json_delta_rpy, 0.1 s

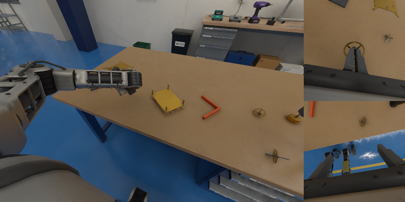R 420 -300 295, 0 0 -100, 0 -100 0, 110. L 516 369 99, 39 60 -70, 89 -45 12, 4. Base. Head 23 45. Camera 115 32 505, 65 28 -71, 39 -92 0

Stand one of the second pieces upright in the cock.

{"right": {"position": {"x": 2.5, "y": 3.2, "z": 0.0}, "rotation": {"roll": 0.0, "pitch": 0.0, "yaw": 0.3}}, "left": {"position": {"x": -2.6, "y": 3.7, "z": 0.5}, "rotation": {"roll": 0.0, "pitch": 0.0, "yaw": 0.5}, "grip": 0.00}, "base": {"forward": 5.2, "left": 0.0, "turn_left": 0.7}}
